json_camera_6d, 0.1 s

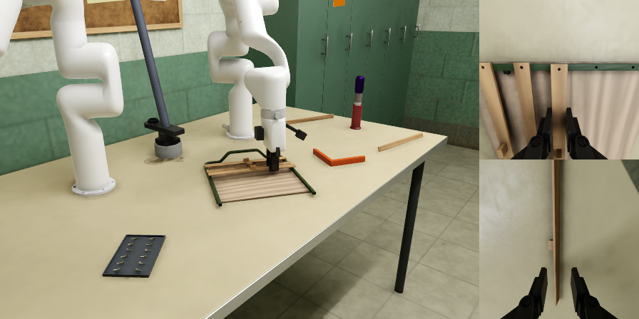R -637 136 885, 2 93 37, -100 5 -8, 34. L 104 8 1238, 2 93 37, 22 36 -91, 18. Camera 512, -2 -93 -37
{"right": {"position": [-0.637, 0.136, 0.885], "rotation": [0.094, 0.366, -0.926, -0.995, 0.051, -0.080], "gripper": 0.034}, "left": {"position": [0.104, 0.008, 1.238], "rotation": [0.976, -0.101, 0.194, 0.217, 0.355, -0.909], "gripper": 0.018}}

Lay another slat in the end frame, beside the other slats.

{"right": {"position": [-0.637, 0.140, 0.888], "rotation": [0.094, 0.365, -0.926, -0.995, 0.051, -0.080], "gripper": 0.034}, "left": {"position": [0.105, 0.011, 1.238], "rotation": [0.976, -0.100, 0.194, 0.217, 0.356, -0.909], "gripper": 0.000}}
